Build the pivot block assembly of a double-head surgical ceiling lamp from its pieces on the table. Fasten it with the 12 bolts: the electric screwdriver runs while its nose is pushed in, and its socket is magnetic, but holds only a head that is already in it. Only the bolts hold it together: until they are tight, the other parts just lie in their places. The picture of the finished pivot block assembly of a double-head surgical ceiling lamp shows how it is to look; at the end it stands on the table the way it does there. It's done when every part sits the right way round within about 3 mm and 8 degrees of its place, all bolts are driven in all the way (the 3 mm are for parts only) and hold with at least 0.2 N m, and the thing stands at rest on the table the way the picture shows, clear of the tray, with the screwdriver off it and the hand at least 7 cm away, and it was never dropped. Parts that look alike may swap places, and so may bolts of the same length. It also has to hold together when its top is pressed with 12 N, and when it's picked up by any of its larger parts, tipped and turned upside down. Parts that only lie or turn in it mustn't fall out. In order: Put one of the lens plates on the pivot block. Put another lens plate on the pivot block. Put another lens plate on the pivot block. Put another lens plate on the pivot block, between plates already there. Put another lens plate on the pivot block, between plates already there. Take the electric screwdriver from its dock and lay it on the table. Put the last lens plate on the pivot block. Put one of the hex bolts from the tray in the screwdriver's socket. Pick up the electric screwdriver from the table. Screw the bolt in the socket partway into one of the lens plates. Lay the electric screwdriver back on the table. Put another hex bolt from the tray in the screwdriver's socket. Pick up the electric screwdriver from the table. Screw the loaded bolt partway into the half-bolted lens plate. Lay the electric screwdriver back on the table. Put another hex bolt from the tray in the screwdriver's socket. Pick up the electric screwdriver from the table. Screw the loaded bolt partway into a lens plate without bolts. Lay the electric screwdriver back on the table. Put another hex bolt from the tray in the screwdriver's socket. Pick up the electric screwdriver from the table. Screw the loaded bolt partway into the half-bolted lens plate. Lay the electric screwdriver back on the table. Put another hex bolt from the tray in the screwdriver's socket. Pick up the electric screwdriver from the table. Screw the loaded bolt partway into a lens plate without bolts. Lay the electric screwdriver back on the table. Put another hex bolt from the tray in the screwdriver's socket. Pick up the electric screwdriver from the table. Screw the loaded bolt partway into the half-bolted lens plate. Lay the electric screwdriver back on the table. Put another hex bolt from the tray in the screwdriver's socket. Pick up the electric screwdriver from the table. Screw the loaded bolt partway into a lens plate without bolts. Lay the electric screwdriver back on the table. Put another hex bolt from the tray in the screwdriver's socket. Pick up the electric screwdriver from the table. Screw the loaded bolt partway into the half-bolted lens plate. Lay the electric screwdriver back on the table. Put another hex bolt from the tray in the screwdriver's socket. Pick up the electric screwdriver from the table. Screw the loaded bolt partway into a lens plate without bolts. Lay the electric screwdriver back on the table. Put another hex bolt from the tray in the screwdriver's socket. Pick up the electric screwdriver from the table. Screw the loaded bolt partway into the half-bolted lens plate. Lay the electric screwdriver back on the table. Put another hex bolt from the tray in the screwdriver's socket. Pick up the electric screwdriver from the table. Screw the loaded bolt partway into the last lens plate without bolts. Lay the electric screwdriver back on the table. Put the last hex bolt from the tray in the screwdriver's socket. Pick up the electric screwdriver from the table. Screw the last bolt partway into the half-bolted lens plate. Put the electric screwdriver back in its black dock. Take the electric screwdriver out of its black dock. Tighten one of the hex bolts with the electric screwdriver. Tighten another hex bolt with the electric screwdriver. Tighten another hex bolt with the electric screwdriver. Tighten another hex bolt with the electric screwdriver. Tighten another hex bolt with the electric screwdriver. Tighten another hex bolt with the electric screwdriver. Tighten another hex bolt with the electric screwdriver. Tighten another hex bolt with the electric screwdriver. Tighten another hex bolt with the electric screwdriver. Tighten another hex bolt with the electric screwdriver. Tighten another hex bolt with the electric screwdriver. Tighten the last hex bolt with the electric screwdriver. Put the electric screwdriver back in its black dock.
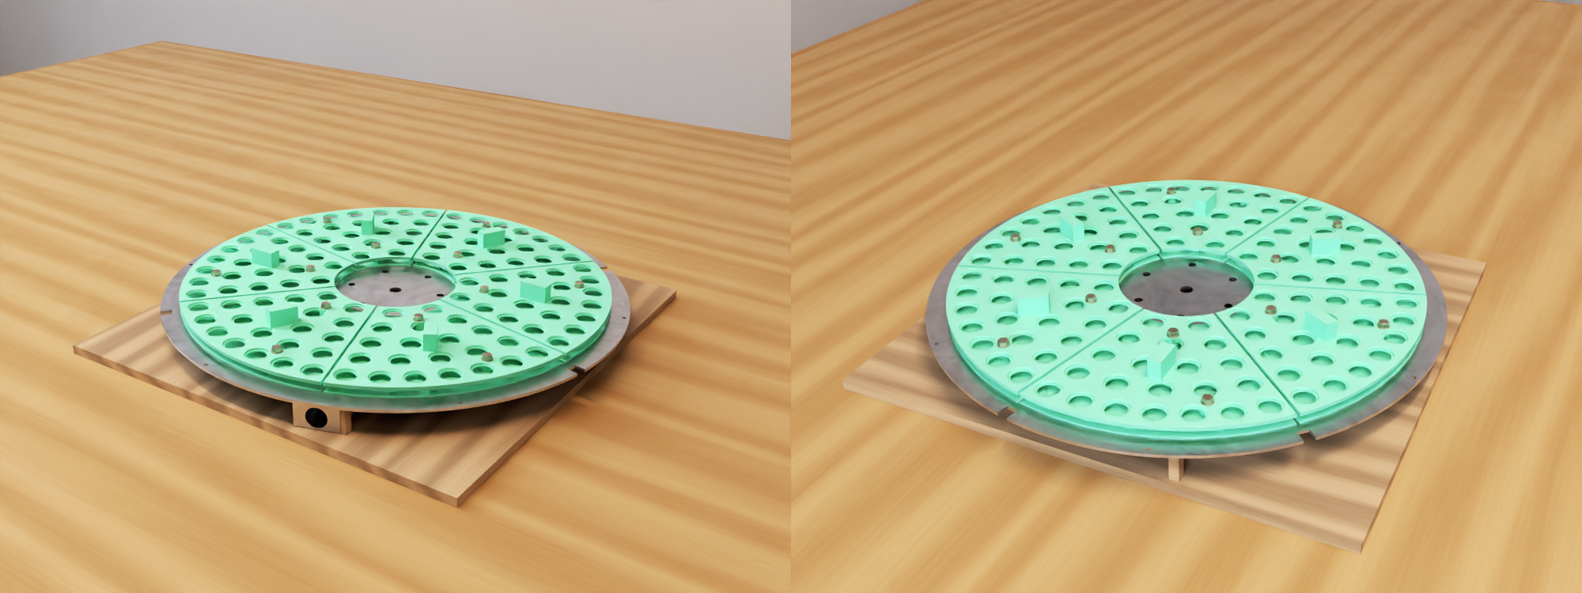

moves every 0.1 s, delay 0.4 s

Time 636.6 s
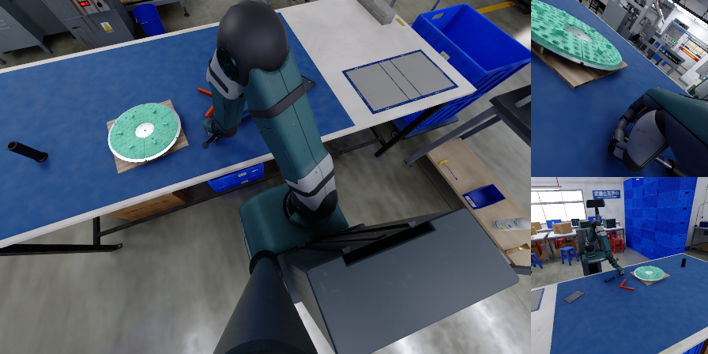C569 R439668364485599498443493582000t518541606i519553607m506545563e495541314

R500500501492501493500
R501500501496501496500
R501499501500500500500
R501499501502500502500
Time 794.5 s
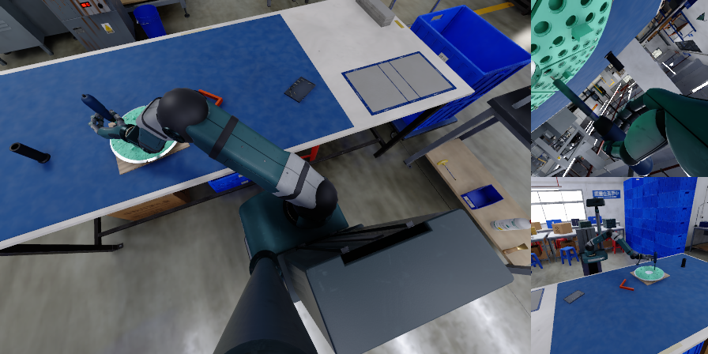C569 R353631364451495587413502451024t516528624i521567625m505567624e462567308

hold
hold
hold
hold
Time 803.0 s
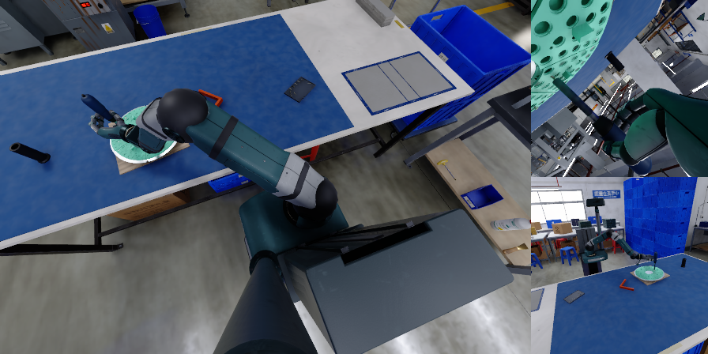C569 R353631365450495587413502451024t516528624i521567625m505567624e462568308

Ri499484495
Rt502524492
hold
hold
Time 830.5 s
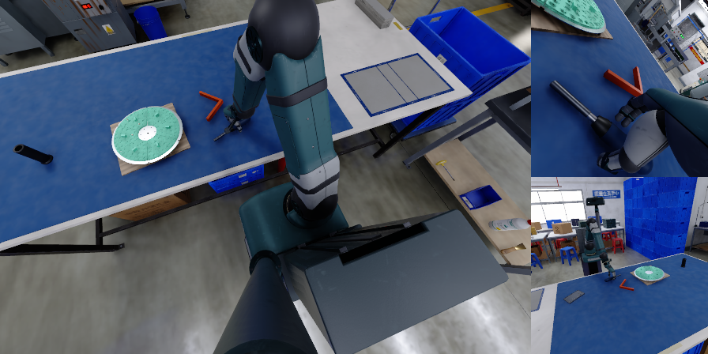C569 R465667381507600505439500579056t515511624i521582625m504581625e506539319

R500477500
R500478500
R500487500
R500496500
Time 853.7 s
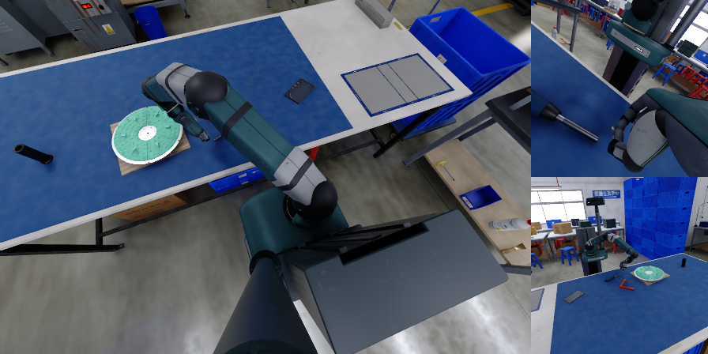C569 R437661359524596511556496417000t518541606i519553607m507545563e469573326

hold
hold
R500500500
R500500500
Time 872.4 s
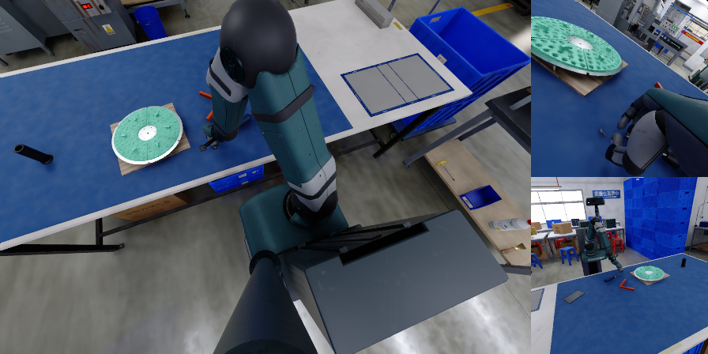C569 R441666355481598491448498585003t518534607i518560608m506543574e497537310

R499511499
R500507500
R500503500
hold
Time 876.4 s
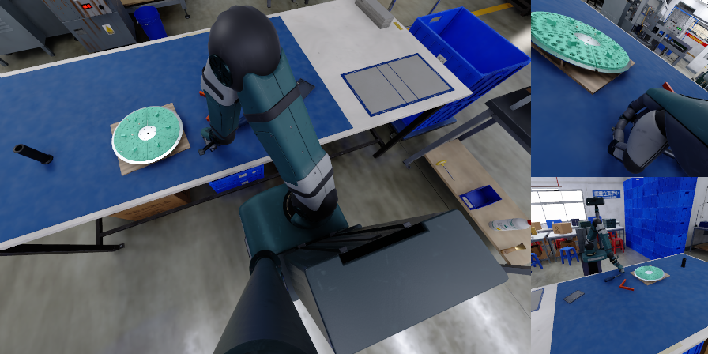C569 R437672354482598491446498584000t518540605i520553607m506545563e492541313

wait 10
R500496500
R500487500
R500477500501498498500
R499467500502492493500
R497466500503483485500
R495478500504472477500
R495491501504464473500t501504499
R495499501502460472500
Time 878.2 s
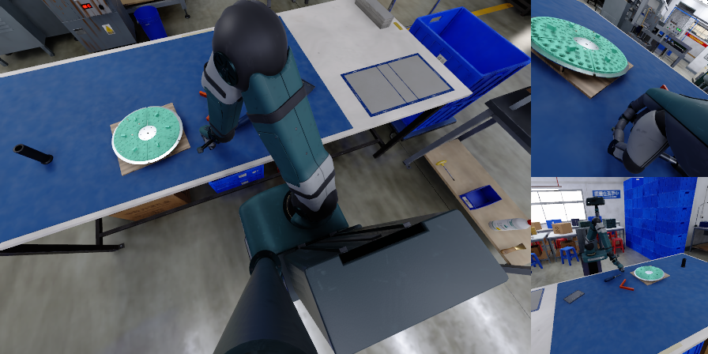C569 R437667354482598491445498583000t518540605i520553607m506545563e496538310

R496500501500458473500
R496501501499457476500i500497498
R497501500497456478500
R499501499495456479500
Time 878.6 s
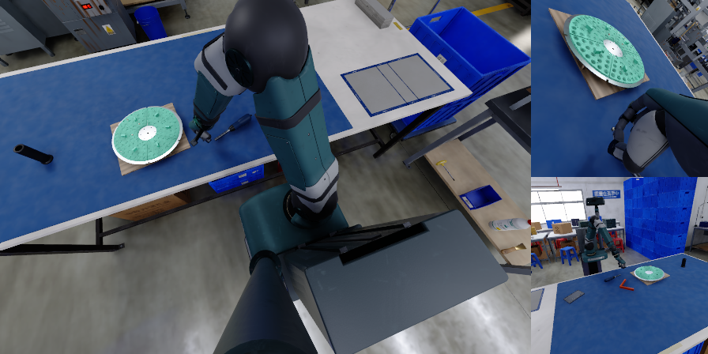C569 R437657355514599496420514558000t518540605i520553607m506545563e499535305

R500500499492455481500
R500500500490455483500
R500501501488456484500
R501501502485457486500
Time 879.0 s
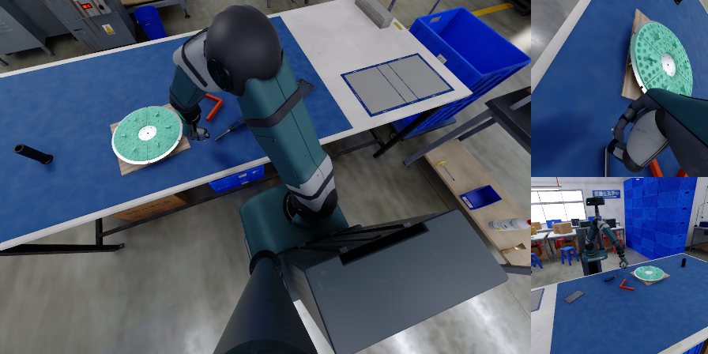C569 R437657356546588514411546503000t518541606i519553607m506545563e491540309

R502500502483457488500
R502499502480458490500
R501498503478459491500
R501498503476461493500
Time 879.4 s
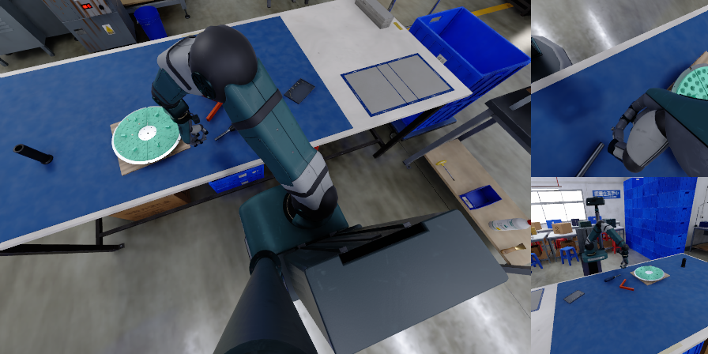C569 R437657357551579535443561446000t518541606i519553607m506545562e483547313

R501499503474463495500
R501500504472466497500
R501504504473470498500
R500512503477477499500
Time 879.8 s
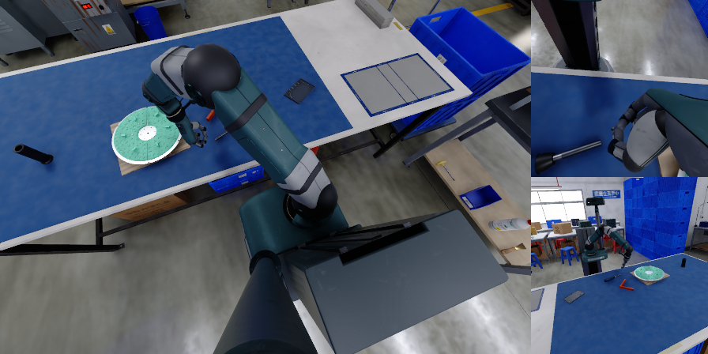C569 R438657358538583541497545411000t518541606i519553607m506545562e477556318

R500520501484485500500
R499527500491492500500
R500527500496497500500
R500522500499499500500
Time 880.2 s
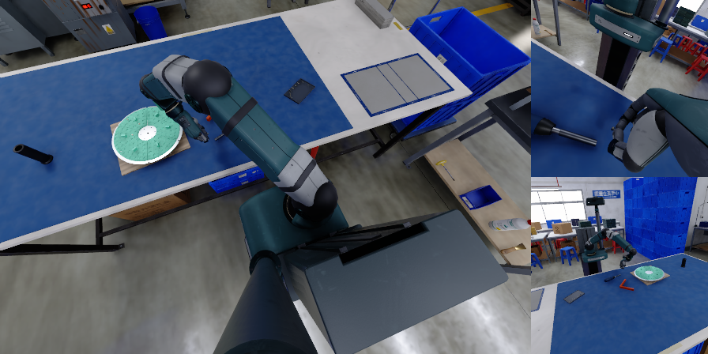C569 R438657359526594521545508411000t519541606i519553607m506545562e472566323

R500513500
R500506500
hold
hold
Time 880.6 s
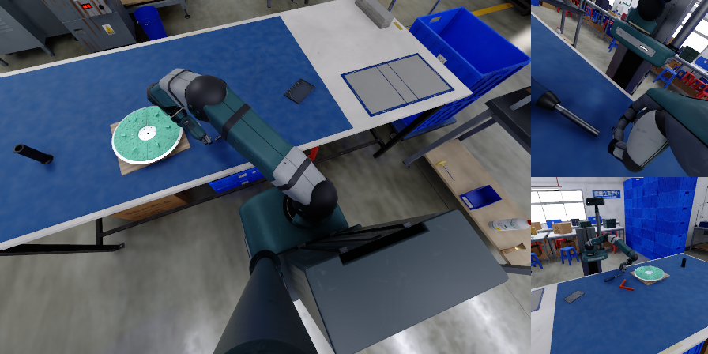C569 R438667359523597509558494418000t519541606i519553607m506545562e468577327

hold
hold
hold
hold
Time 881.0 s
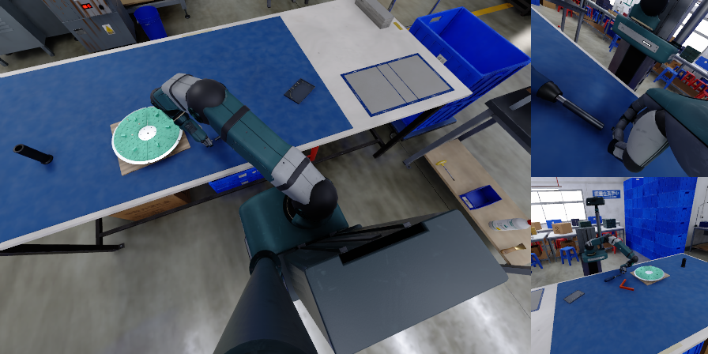C569 R438671359523597509558494418000t519541606i519553607m506545562e467579327

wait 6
Rt500503498
hold
hold
Rt501504497
R501502501498500499500t501506496i501495497
R503504503496500497500
R504505505496500497500i501494497
R505505504497501498500
R504503503
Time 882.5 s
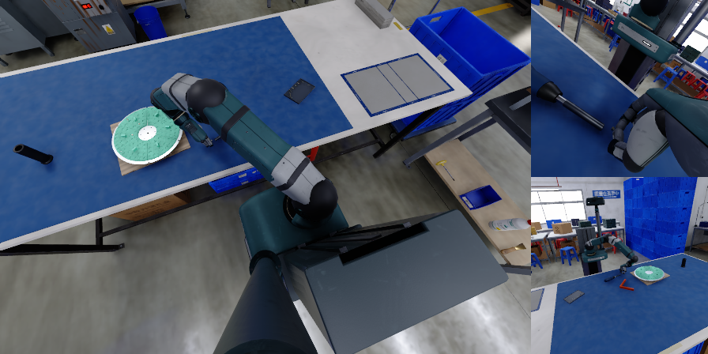C569 R438671359523597509558494418000t519541606i519553607m506545562e467579327

R502502502
hold
R501500501
hold
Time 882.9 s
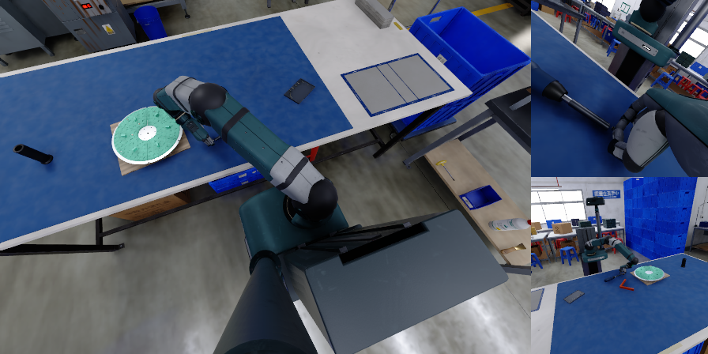C569 R439672361527596504557488419000t519541606i519553607m506545562e467584330

R501500501
R501500501502500502500
R502500500505501506500
R502499500508501508500
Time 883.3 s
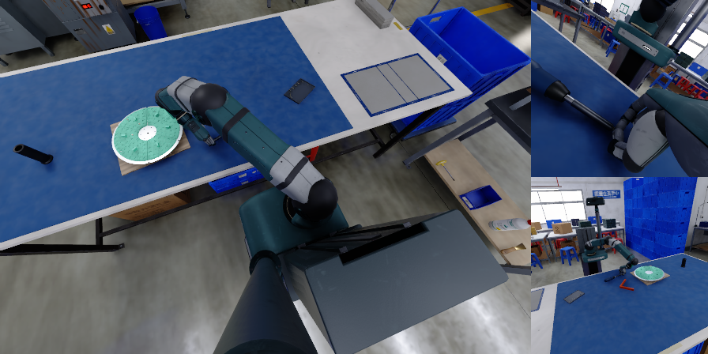C569 R440673361527596504557488419000t519541606i519553607m506545562e467584330

R502498500508501509500
R501499500508501510500
R502499500509501510500
R502499499508501510500
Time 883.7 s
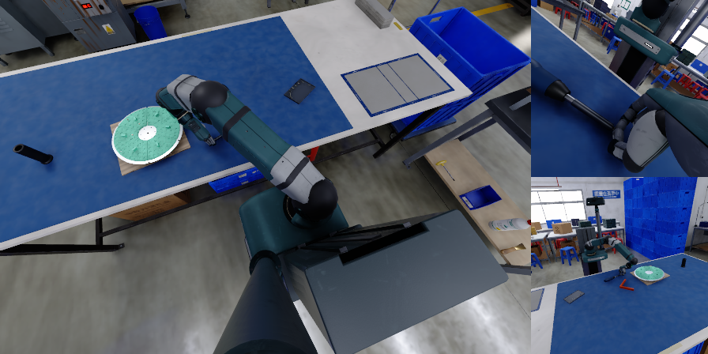C569 R440673362523597507557492418000t519541606i519553607m506545562e469581330

R502498500507500509500
R501499500505500507500
R501499500504500504500
hold
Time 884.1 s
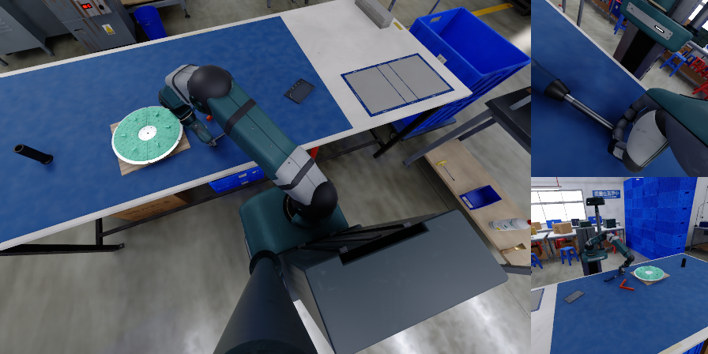C569 R440673362510598519555511417000t519541606i519553607m506545562e472569326

R501499501499500499500t500507496
R501500502498500498500
R500500502498500498500
R499500500
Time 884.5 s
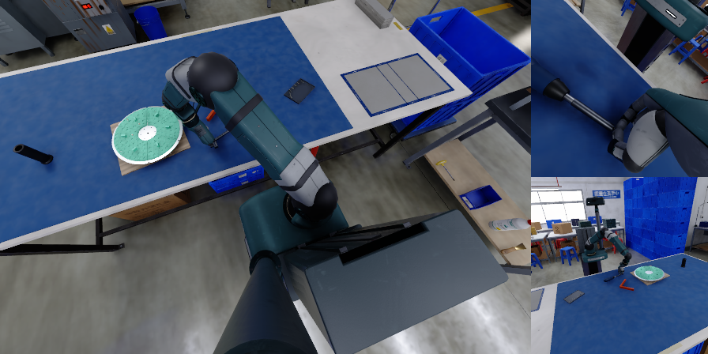C569 R440673362501596527553523419000t519541606i519553607m506545562e476562324

hold
R498500498
R497500498
R497500498500500500500
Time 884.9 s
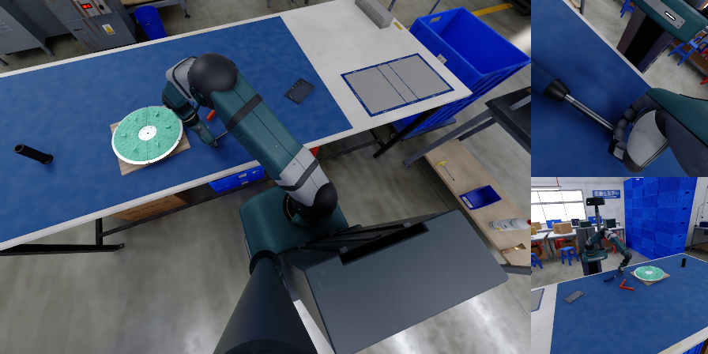C569 R440673362502597526554521418000t518541606i519553607m506545562e475563324

R498500498
hold
R500500499500500500500
R500500500
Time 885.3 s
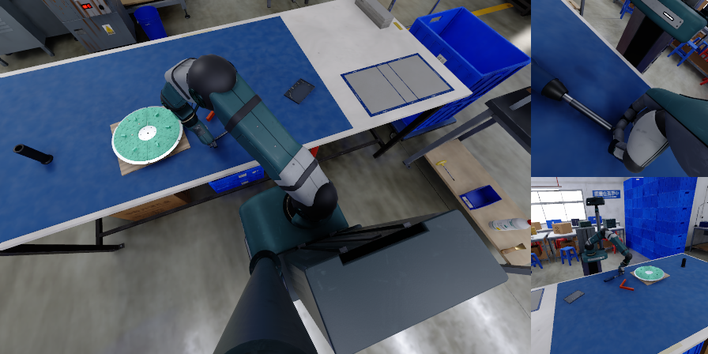C569 R439673362503597526554520418000t518541606i519553608m506545562e475564324

hold
hold
R500500500
Rt501507496
hold
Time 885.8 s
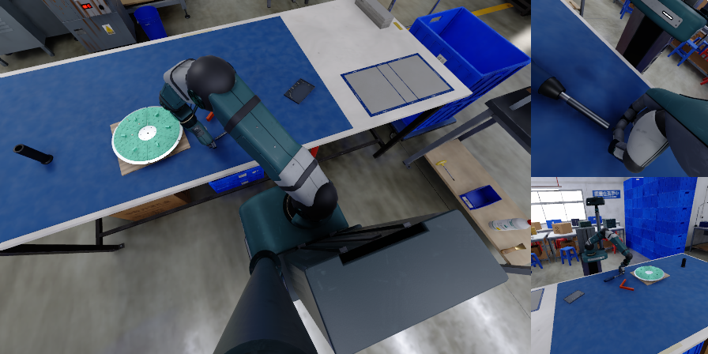C569 R439673361503596526554520418000t518541606i519553608m506545562e474564324

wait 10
R502500499
R506500497
R508499497
R507499500
R504500503
R501500504
R498500503500500500500
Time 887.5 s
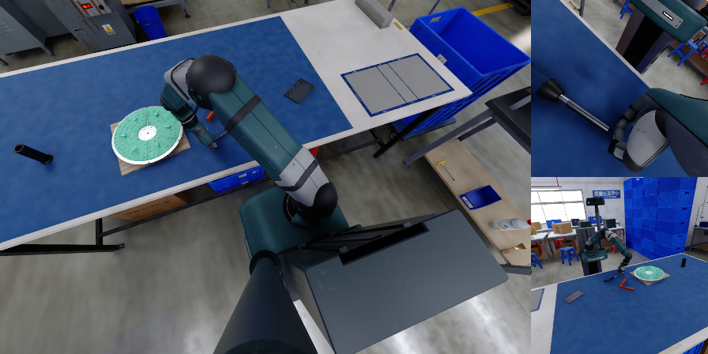C569 R440673360503597526554520418000t518541606i519553608m506545562e475563323

R498500503t502507496
R498500502
R497499500
R496499498
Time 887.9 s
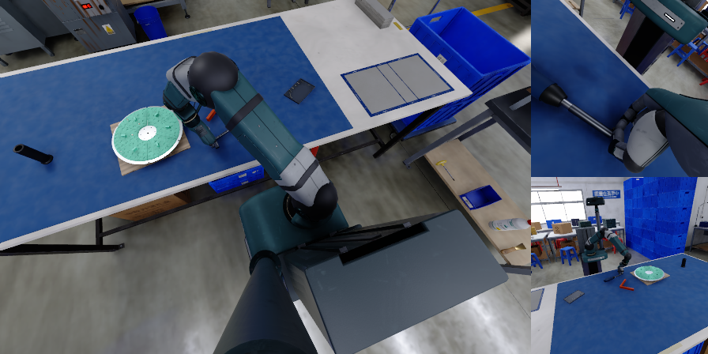C569 R441673361503597526554520418000t518541606i519553608m506545562e476562324

R495499501
R495499504
hold
R499500501
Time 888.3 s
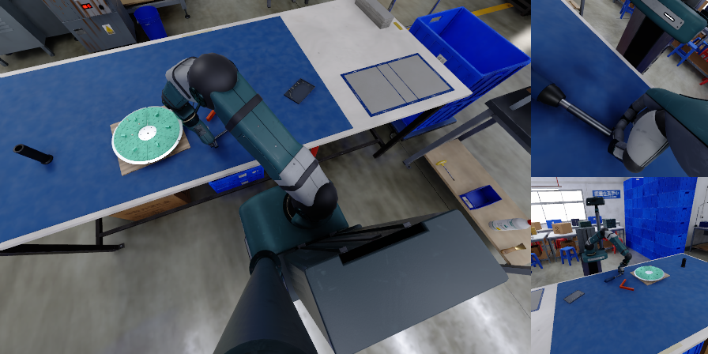C569 R440672362503597526554520418000t518541606i519553607m506545562e475563324

hold
hold
hold
hold
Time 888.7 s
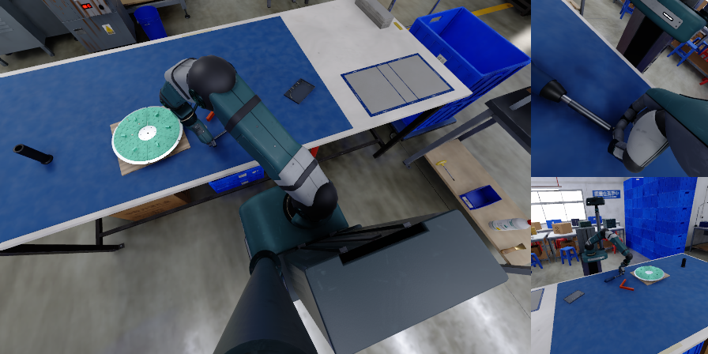C569 R439672363503597526554520418000t518541606i519553607m506545562e474564324

hold
hold
hold
hold
hold
Rt501507496
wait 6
R501500501501500501500
R501501503502500503500
R502501503
R502501502501500501500
hold
R501501501
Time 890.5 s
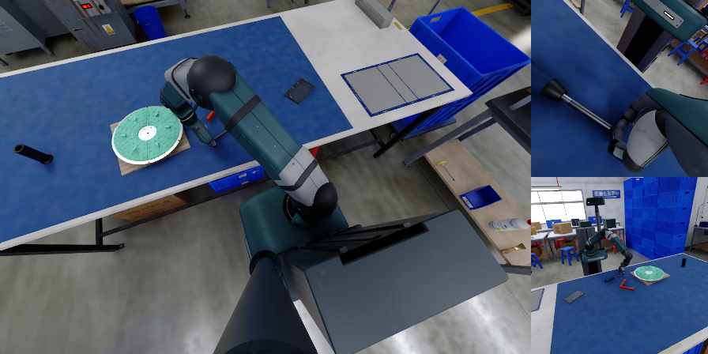C569 R439672363502596527554522418000t518541606i519553607m506545562e475564324

R501501501498500497500
R501501501495500494500
R500500501493500492500
R500500501492500491500
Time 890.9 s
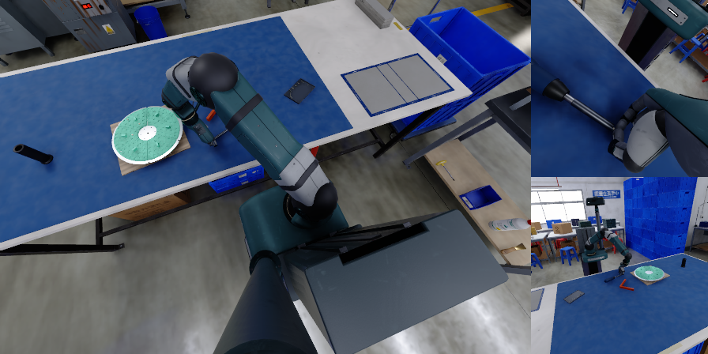C569 R439673364500596528553524419000t518541606i519553608m506545562e475563324

R500500501491499490500
R500501501491499490500
R499501500492499491500
R500501500492499492500
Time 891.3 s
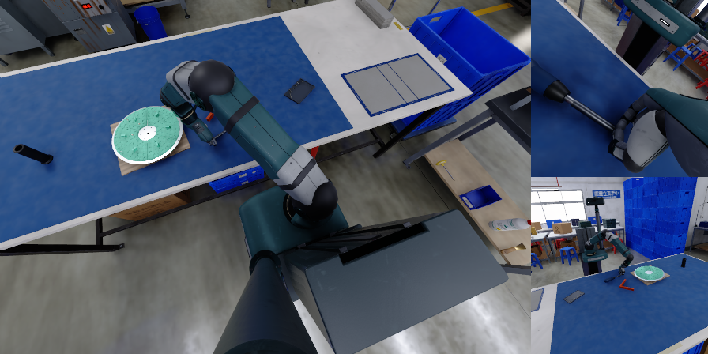C569 R439673364508598520555513417000t518541606i519553608m506545562e473568326

R500501501494500494500
R500501501496500496500
hold
R501500500501500501500
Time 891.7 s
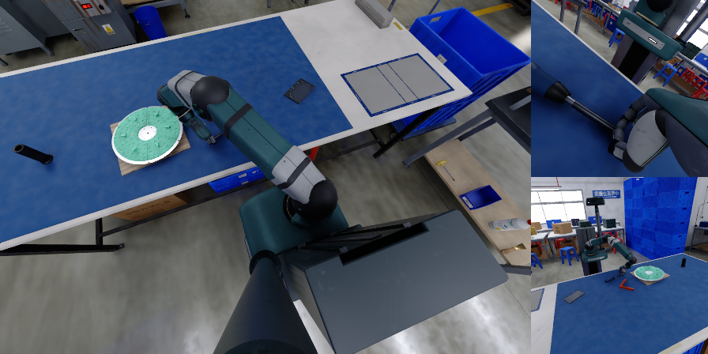C569 R440673364521597508556495417000t518541606i519553608m506545562e469579330

hold
R501500500502501502500
R500500500
R499500499501500501500
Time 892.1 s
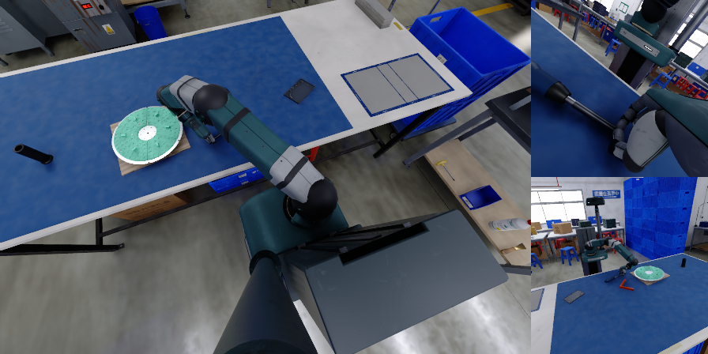C569 R440673364526597503556488418000t518541606i519553608m506545562e468586332

R498500499
R497500498
R497500498500500499500
R497500498
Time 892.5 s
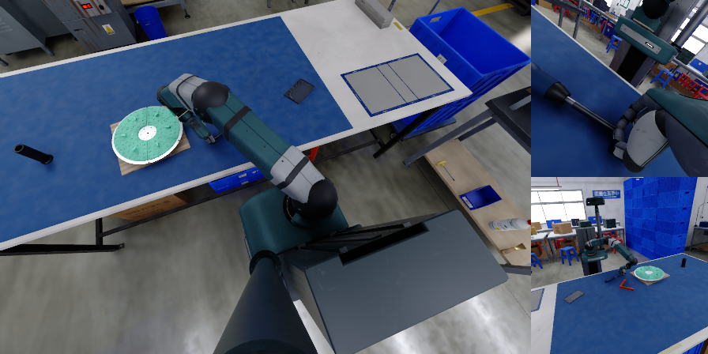C569 R440673364524597506556491417000t518541606i519553608m506545562e468584331

hold
R499500499
hold
hold
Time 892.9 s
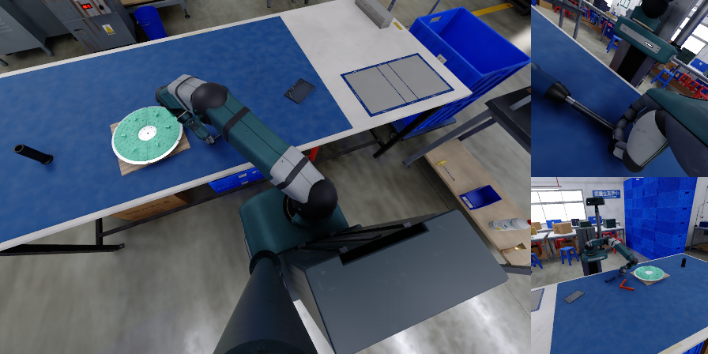C569 R439673363525597506556491418000t519541606i519553608m506545562e468584331

hold
hold
hold
hold
hold
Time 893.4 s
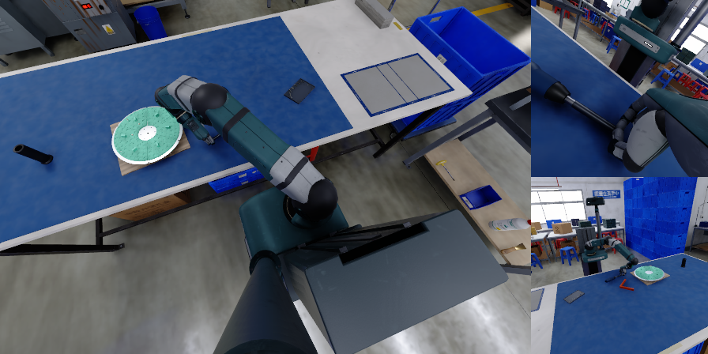C569 R439673363525597506556491418000t519541606i519553608m506545562e467584330

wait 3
Rt501505497i501496498
Rt500502499i500499499
R500500499t500499500i500501500
Rt500497500i500503500
Rt500496500i500504500
Rm500499502
Rt499498500i499502500m500499505
Rm500499506
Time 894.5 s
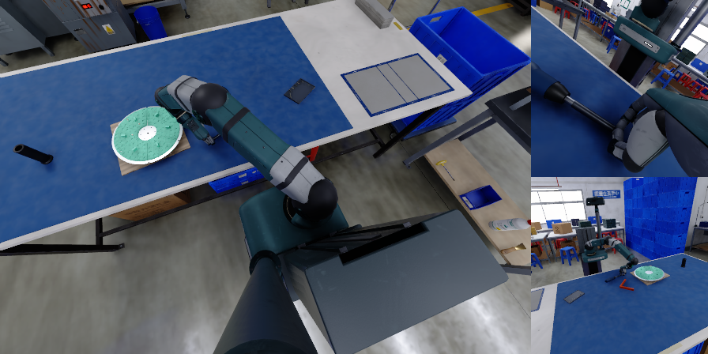C569 R439673363525597506556491418000t519540606i519554608m506545562e467584330

Rt499498500i499501500m500500506
Ri500501500m500500502
Rt500499501m500500502
R499499499500499500500m500500502
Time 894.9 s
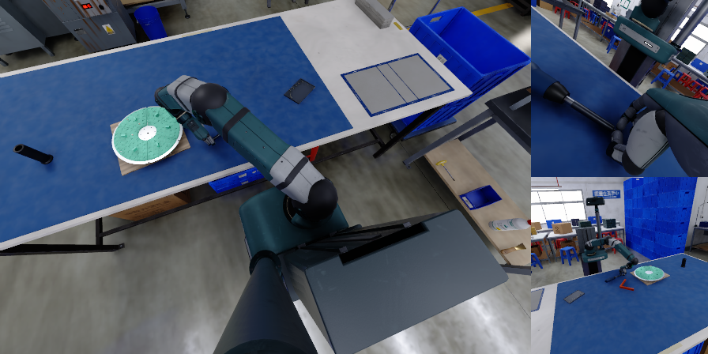C569 R439673363525597506556491418000t518537606i519558608m506544566e467584330

R498499498
R496499497500499500500m500500502
R495498496500498500500m500500502
R495494496m500500502
R496489497500499500500m500500502
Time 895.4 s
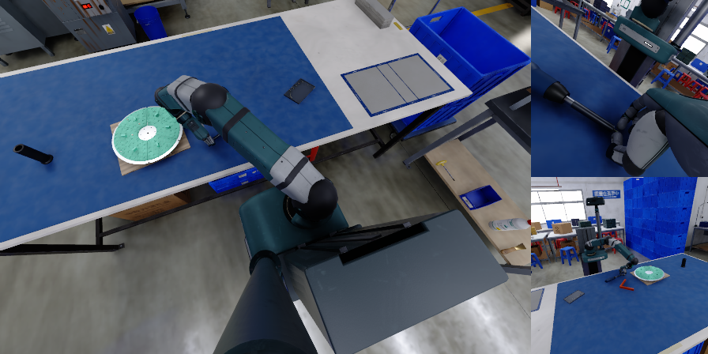C569 R439673363525597506556491418001t518535606i518559608m506544570e467584330

R498484499m500500502
R500483500
R500488500
hold
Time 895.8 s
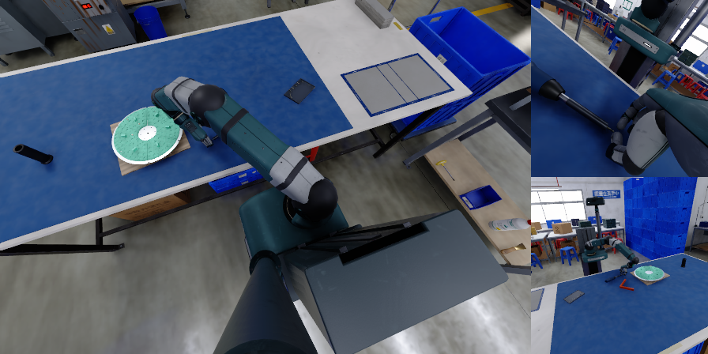C569 R437672361524597507558491419001t518535607i518559608m506544572e466584329

hold
hold
hold
hold
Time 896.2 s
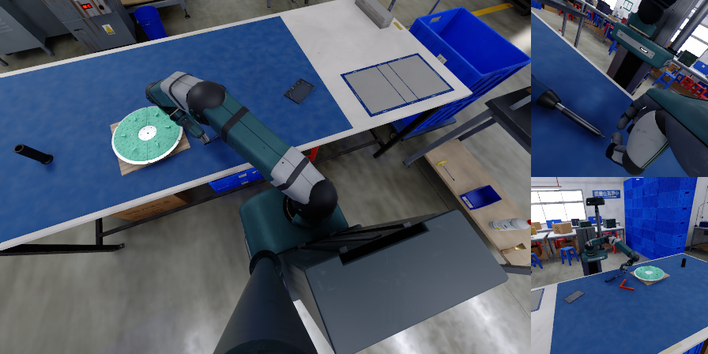C569 R436666361524597507558491419001t518535607i518559608m506544574e467581328

hold
Ri500500501
Rt500495506i499507509m499500507
Rt500483515i498522517m499506526
Rt501467518i501538516m497531545
Rt499462512i503538507m500555543
Rt499471503i502520500m501558527
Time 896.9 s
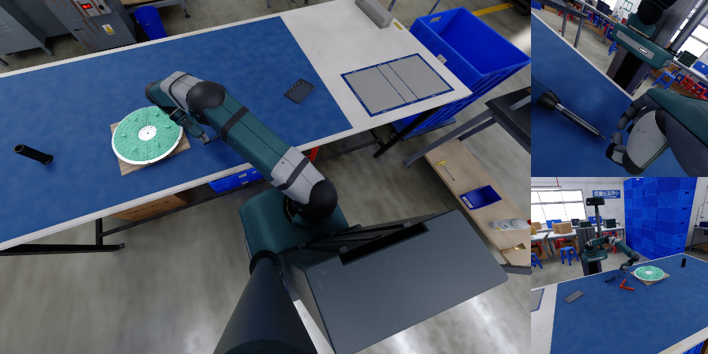C569 R436666361525597507558491419001t518535607i518559608m506544574e467581328

Rt497483498i502509498m499537507
Rt498491498m499516500
Rm499506499
Rt499504501i500496501m499497500
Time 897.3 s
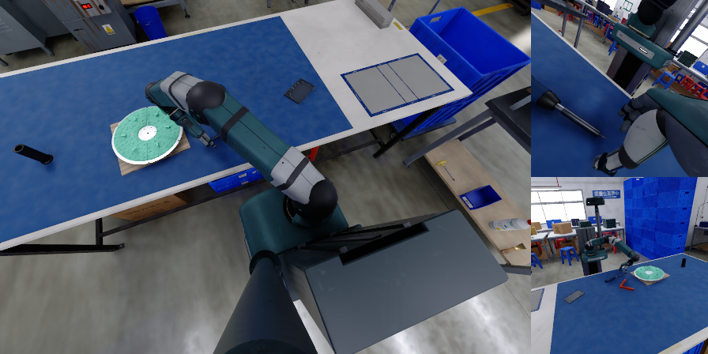C569 R436666361525597507558491419075t518500626i520601626m505580624e467581328

R500492500t500511501i500488501m500489500
R501483500501501500500t500513501i500487501m500488500
R504479502509508500500t500512500i500489500m500489500
R507481505519518501500t499511500i500490500m500489500
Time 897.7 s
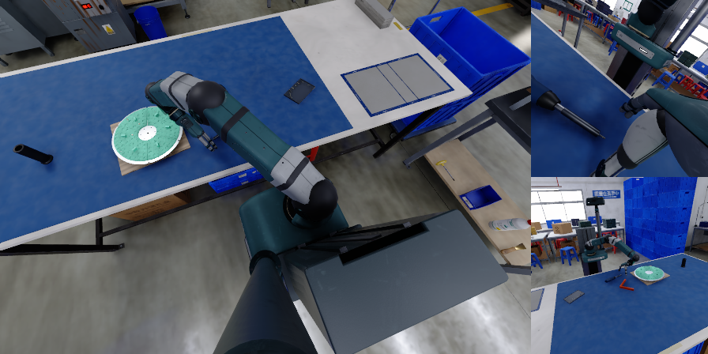C569 R436666361525597507558491419096t516488623i521605624m504606625e467581328

R511487507525526501500t499502500i500499500m500499500
R513494507527531502500t500512500i500493500m500496500
R514499508527535503500t501522498i500486499m500493499
R514500509526537505500t502532495i499479498m500488498
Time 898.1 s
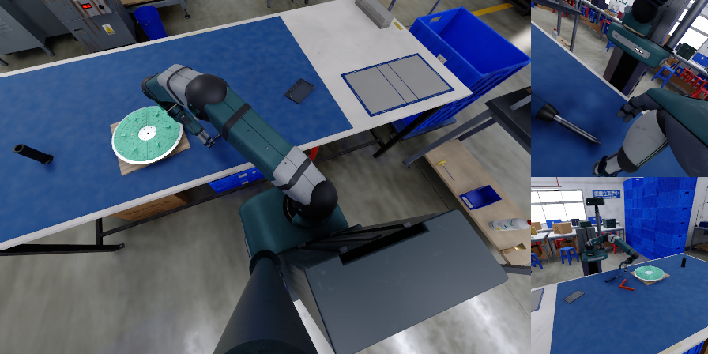C569 R437659362525596513552498414074t516503624i521591626m504592625e469576327

R514500511524539506500t502527494i499481497m500487498
R513500512522540507500t499486501i500508500m500501500
R513499512520541509500m500505501
R513498512518542510500
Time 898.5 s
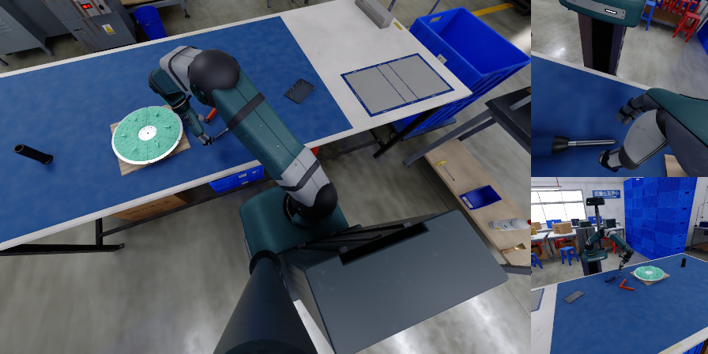C569 R443657366536586537501539408039t516524623i521575625m504582625e479558323

R513498512516542512500
R513499513515543513500
R514499512513543515500
R514498512512543517500
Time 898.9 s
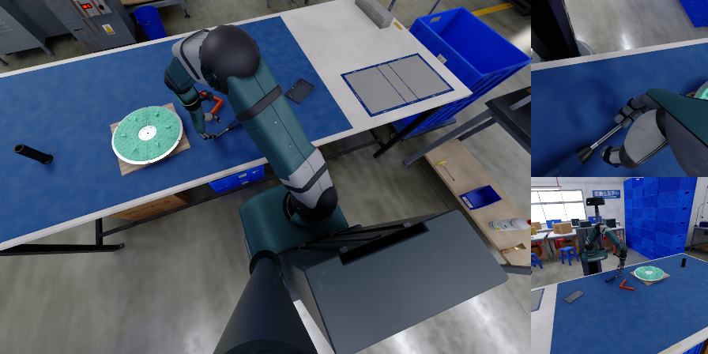C569 R448657370548579537454559434050t515516624i521580625m504582625e486551321

R515498512511543519500
R515499512509543521500
R515499511508542522500
R516499511507540523500
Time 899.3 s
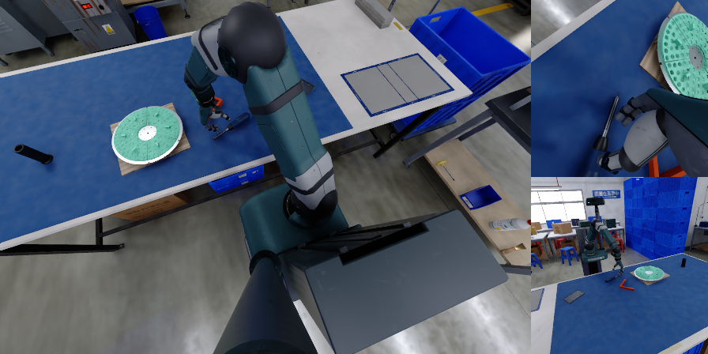C569 R454657375551583522417554488057t515511624i521583625m504583625e495543318

R515499510506535522500
R513499508504528520500
R510499506503520515500
R508500504502513510500
